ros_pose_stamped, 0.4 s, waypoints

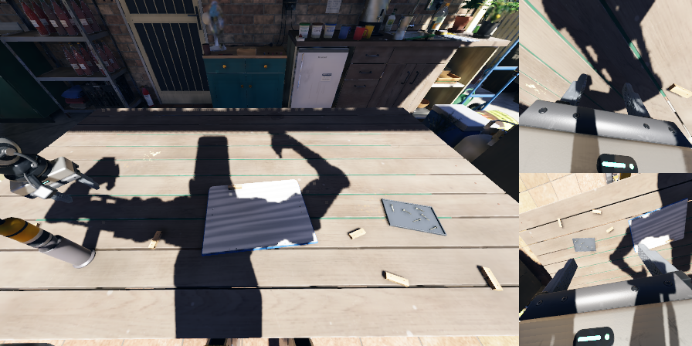R 281 -290 436, 0 0 -100, 0 100 0, 110. L 426 547 60, 24 3 -97, -59 80 -12, 64. Base. Head 1 47. Camera 120 1 483, 68 1 -73, 2 -100 0
right_pose: {position: {x: 0.2808, y: -0.2900, z: 0.4362}, orientation: {x: 0.000, y: 1.000, z: 0.000, w: 0.002}}
right_gripper: {position: 0.1100}
left_pose: {position: {x: 0.4261, y: 0.5468, z: 0.0602}, orientation: {x: -0.315, y: 0.941, z: -0.024, w: 0.121}}
left_gripper: {position: 0.0644}
base: {forward: 0.0000, left: 0.0000, turn_left: 0.000}
head: {pan: 0.016, tilt: 0.821}

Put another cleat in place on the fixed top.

right_pose: {position: {x: 0.2806, y: -0.2899, z: 0.4363}, orientation: {x: 0.000, y: 1.000, z: 0.000, w: 0.002}}
left_pose: {position: {x: 0.3529, y: 0.6427, z: 0.0498}, orientation: {x: -0.249, y: 0.919, z: 0.050, w: 0.301}}
head: {pan: 0.016, tilt: 0.819}
